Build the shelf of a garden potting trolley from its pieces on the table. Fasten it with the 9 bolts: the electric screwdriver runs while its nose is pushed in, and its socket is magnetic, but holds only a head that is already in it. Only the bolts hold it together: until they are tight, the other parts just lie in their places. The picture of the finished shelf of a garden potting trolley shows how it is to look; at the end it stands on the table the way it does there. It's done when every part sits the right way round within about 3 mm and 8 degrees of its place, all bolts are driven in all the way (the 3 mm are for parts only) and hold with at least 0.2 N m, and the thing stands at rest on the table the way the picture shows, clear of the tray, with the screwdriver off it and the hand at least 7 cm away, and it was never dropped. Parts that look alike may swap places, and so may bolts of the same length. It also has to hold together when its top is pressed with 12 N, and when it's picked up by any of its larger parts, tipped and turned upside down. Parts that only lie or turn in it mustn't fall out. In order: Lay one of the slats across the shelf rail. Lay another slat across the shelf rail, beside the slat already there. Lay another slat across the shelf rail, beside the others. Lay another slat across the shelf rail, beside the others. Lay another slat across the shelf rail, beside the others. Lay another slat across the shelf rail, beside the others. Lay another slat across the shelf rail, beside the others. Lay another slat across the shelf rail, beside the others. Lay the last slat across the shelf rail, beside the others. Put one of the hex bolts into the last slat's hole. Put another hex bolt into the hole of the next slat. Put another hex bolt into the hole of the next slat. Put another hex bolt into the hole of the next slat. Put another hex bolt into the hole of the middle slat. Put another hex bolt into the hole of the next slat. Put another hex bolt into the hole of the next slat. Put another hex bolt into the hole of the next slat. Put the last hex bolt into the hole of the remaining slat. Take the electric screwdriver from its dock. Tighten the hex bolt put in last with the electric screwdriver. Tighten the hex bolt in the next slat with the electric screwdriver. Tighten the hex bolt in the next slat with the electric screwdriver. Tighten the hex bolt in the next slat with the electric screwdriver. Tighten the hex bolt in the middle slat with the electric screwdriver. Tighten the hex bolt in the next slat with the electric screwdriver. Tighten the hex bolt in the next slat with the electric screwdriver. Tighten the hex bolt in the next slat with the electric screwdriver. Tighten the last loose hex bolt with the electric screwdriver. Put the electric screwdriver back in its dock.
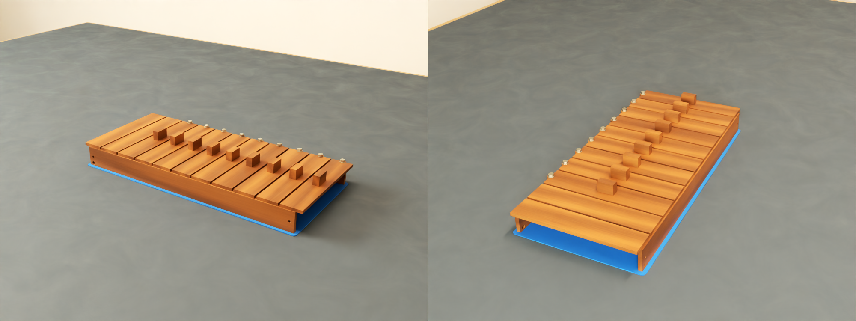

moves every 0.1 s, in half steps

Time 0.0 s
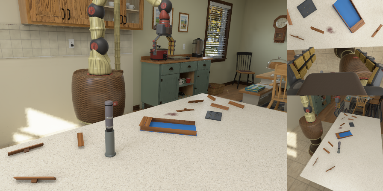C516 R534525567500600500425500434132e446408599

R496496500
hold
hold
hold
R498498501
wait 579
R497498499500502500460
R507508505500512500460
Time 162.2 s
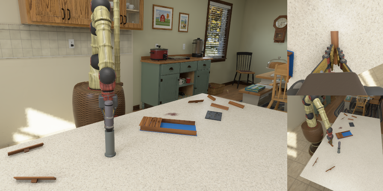C516 R461615490500600500402500482007e444460548

hold
hold
R501496502498500501497
hold
R499496503
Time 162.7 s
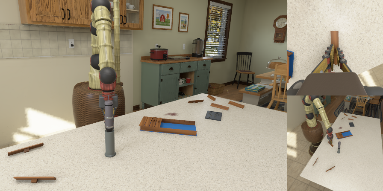C516 R461615490500600499402500481007e444460548

hold
hold
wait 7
R501494502
R501484502
R502470504500502500500
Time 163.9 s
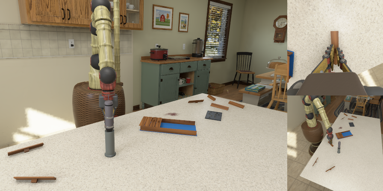C516 R461614490500600499402500482007e444459549

R512446505500508500500
R532432508500514500500
R562434519500514500500
R588450528502512499500
R603468531502510499500
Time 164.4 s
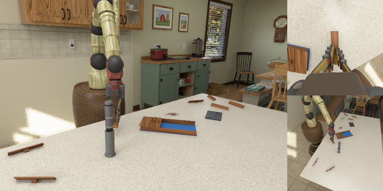C516 R472601493500600499400500491007e446453558

R609480530500510500500
R610488531500510500500
R610492531502510499500
R608496532501512497500
R610500531501512497500
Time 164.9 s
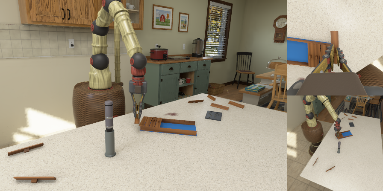C516 R500598501499600499400499500007e458453561

R609502534501512497500
R607504533501512497500
R599506531501512497500
R587510526501512497500
R570518519501512497500
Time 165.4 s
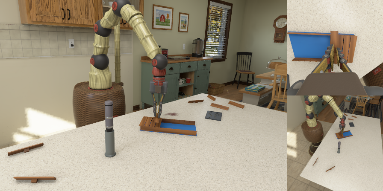C516 R526600509499600499401499511007e472458562

R551522514501510497500
R527520508501508497500
R509514504
R498508501
R498504501
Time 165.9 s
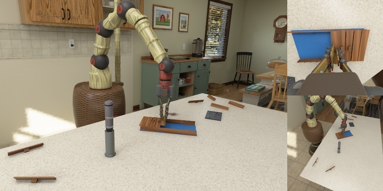C516 R533604511500600500401500517007e477462561

R500504500
hold
R499500498
R497498499
hold
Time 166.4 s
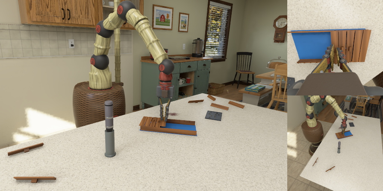C516 R534606511500600500401500517007e478463560

hold
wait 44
R498498501
R498502501
R500506500
R499506498
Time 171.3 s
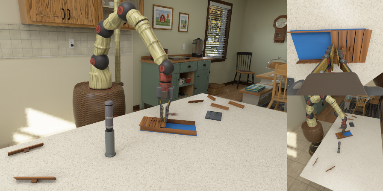C516 R534607511500600500401500517007e478463560

R497506499
R496504502
R496506502
R498496501
hold
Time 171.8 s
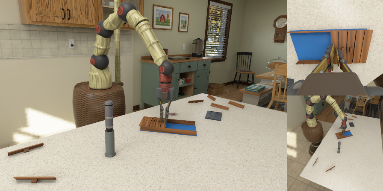C516 R534608511500600500401500517007e478464560

hold
hold
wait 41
R496496502500502500500
hold
R494496501500502500500
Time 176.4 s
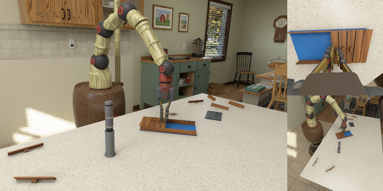C516 R534608511500600500402500518007e478464560

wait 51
R500496500
hold
hold
R498498501
hold
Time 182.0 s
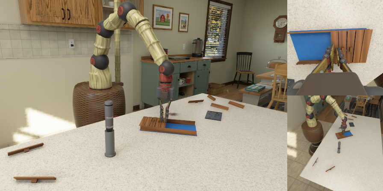C516 R534608511500600500402500518007e478464560

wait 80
R498496501500498500507
hold
hold
hold
hold
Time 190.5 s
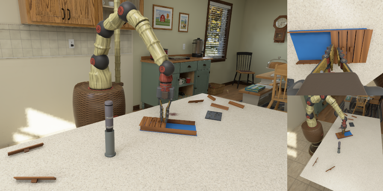C516 R534608511500600500401500517013e479464560

hold
R496488500
R496474500
R508462514500494500500
R524456537500480500500
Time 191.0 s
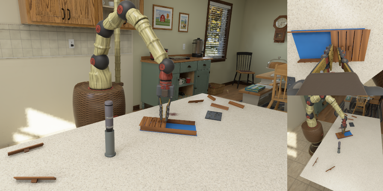C516 R534604511500600500401500516014e477462561

R543462563500466500514
R553474581500456500500
R558484591500452500500
R562490594500452500500
R562494594502452499500
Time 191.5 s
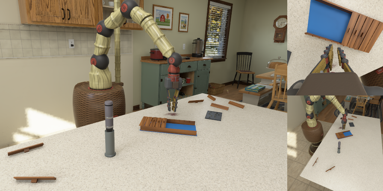C516 R548598531500600499402499480017e482459573

R560498595502452499500
R560498595502452499500
R563496596502452499500
R565496595502452499500
R564496593501454497500
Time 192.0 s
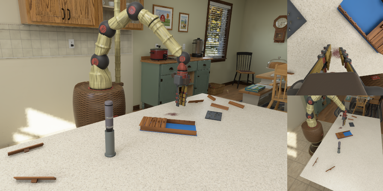C516 R565598556500600499419499441028e490460583

R562496594501454497500
R562494594502454499500
R561496596502454499500
R563498596502456499500
R561498596502456499500
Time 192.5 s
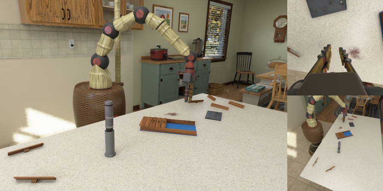C516 R581598580500600499449499414028e499465594

R561498596502456499500
R563496596502456499500
R562496594501458497500
R561498592501458497500
R559498593502460499500
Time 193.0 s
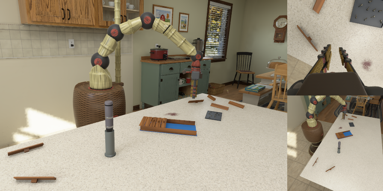C516 R598598604500600499485499401028e508472606

R560498595502460499500
R562504594502460499500
R559510588501462497500
R553516581501466497500
R542522566502472499500
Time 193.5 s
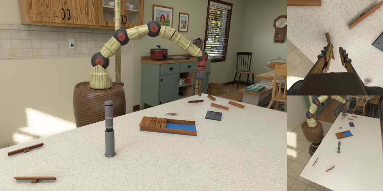C516 R613601627500600499519499402028e519485617

R530528547502478499500
R518526529501484497500
R507518512
R500508504501496497500
R498504501
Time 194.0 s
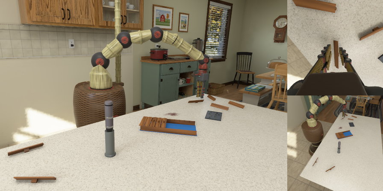C516 R619607634501600499531499405028e523493621

R498504501502500499500
hold
R497500499
R496498500
hold
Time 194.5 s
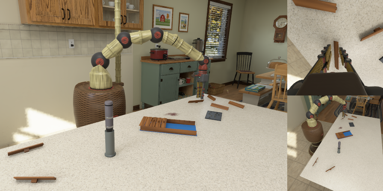C516 R619608635501600500531500405028e523493621

hold
R498496501
hold
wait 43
R496500497
R497512490
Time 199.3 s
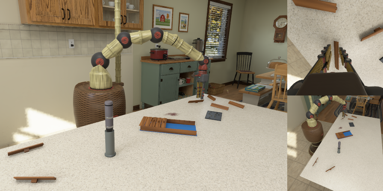C516 R619609635501600500531500405028e523494621

R495522487
R497526490
R496520497500500500500
R496510500
hold
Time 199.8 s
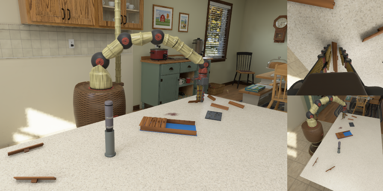C516 R619615633500600500531500405028e525497620

hold
R498494501500500500472
hold
hold
hold
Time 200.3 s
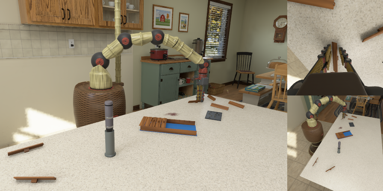C516 R619615633500600500531500405028e525497620

hold
hold
hold
hold
hold
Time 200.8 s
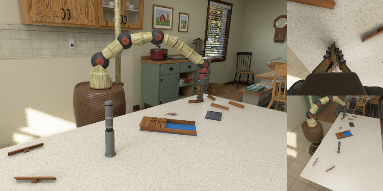C516 R619614633500600500531500405003e525497620

hold
hold
hold
R497498499500500500514
R497498499500500500503
R496498500500500500505
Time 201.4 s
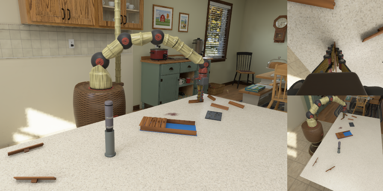C516 R619614633500600500531500405002e525497620

R496498505
R494496510499500498508
R493492513
R492494511500500500507
R496498509
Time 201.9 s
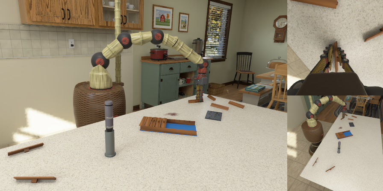C516 R618614635501600500531500405021e524496621

R497502506500500500507
R497502504
R496498505500500500506
hold
hold
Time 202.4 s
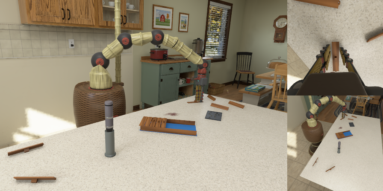C516 R618616636500600500531500405034e525497622

hold
R498492501
R496484502
R491476500
R478472494
R467474490500500500488
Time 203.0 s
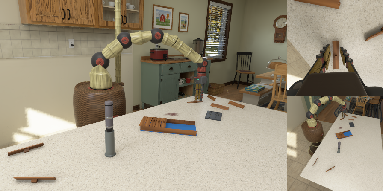C516 R616612636500600500531500405034e523494621

R462484489
R467492490
R477496494
R487496498
R490498499
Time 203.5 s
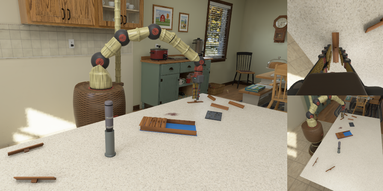C516 R610611634500600500531500405021e519488620

R492496498
hold
R493494499
hold
hold
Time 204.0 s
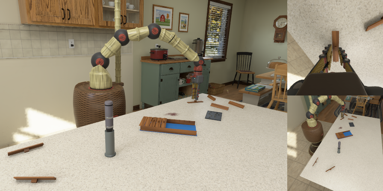C516 R609611634500600500531500405022e519487620

hold
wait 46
R497502499
R498510496499502498500
R497518495
R498516496500504500500
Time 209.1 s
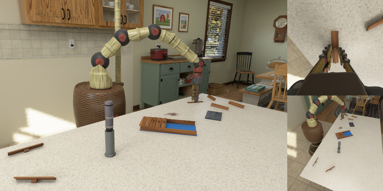C516 R609614633500600500530500405022e519488620

R497510499
R498502501
hold
R497496499499500498485
R497496499
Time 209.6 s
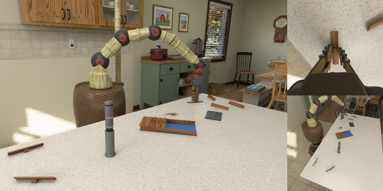C516 R609615633501600500529499404022e520489620

hold
hold
hold
R498496501500500500497
hold
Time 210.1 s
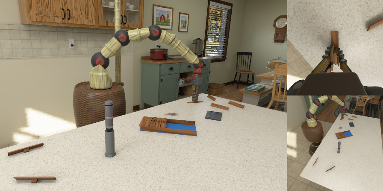C516 R609615633501600500529499404007e520489620

hold
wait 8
R496486500
R495474498
R493452490502508499500
R488436477500516500500
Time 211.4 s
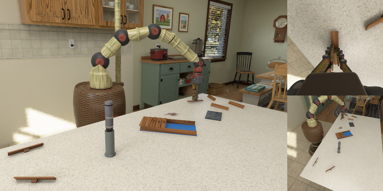C516 R609611633501600500527500404007e518487620

R473432451500526500500
R457444428500534500500
R447460410501540502500
R444472405501542502500
R443484403498542501500
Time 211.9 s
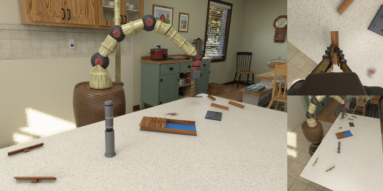C516 R600599617501600500501500400007e509473610

R443492403498542501500
R443496403498542501500
R442496402501542502500
R442496402499544503500
R443496403498544501500
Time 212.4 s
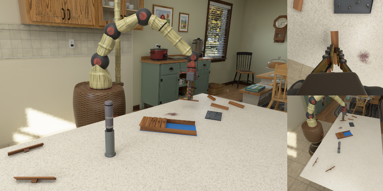C516 R585598589500600501461501408007e501466598

R444496405498544501500
R444498405498544501500
R446496404498546501500
R448498403498546501500
R443498403498546501500
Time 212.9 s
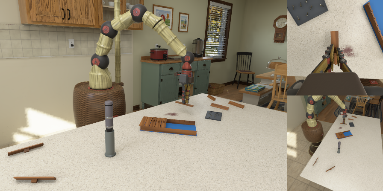C516 R572598565500600500428500431007e493462587

R443496403498546501500
R443494403498548501500
R443496403500548500500
R443498403500546500500
R442498402498546501500
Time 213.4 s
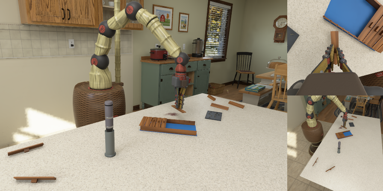C516 R558599540500600501406501466007e486460575

R443500403498546501500
R443502403498546501500
R447504410498544501500
R454508418498540501500
R463514436498532501500
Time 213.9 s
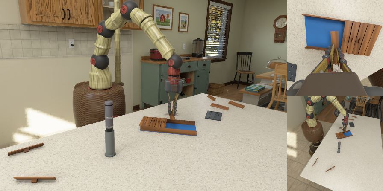C516 R545600519500600501400500501007e481462564

R471520450497524499500
R482518471497516499500
R492512489498508501500
R497506499
R498504501
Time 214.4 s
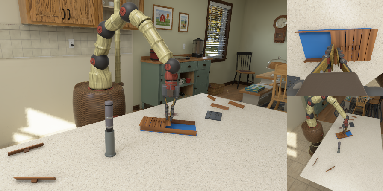C516 R541605510500600500402500517007e481465560

R497502499
R497500499
R497498499
R497498499
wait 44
R498498501
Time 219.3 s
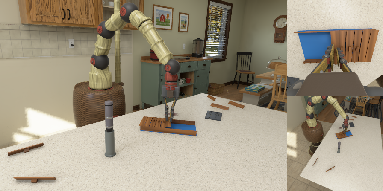C516 R541606509500600500401500517007e482465559

R498502501
R498504501
R498504501
R498504501
R498506501
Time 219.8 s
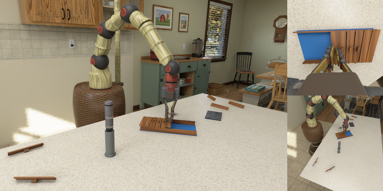C516 R541607509500600500401500517007e482466559

R497506499
R497506499
R496504502
R498496501
hold
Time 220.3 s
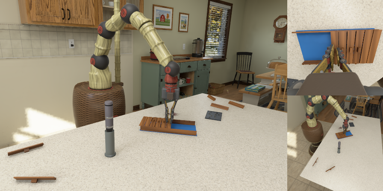C516 R541608509500600500401500517007e483467558

hold
hold
R496496500
hold
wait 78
R496496502500500500507
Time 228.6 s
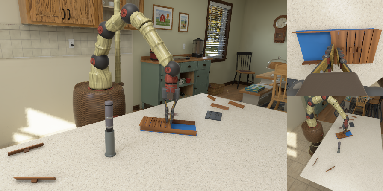C516 R541608509500600500401500517007e483467558

hold
hold
hold
hold
hold
